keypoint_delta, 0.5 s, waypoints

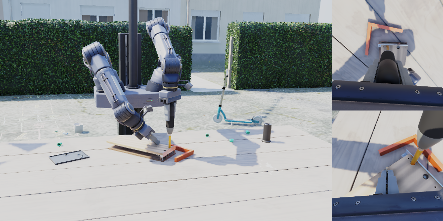R -34 485 1408, 62 71 35, 50 0 -87, 2. L 23 357 1371, 1 100 0, -53 0 -85, 36. Base. Camera 538, 0 23 97, 100 -2 0

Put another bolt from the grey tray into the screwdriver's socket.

R500493501501500495496500503 L501451502507500513490501485 B500500500
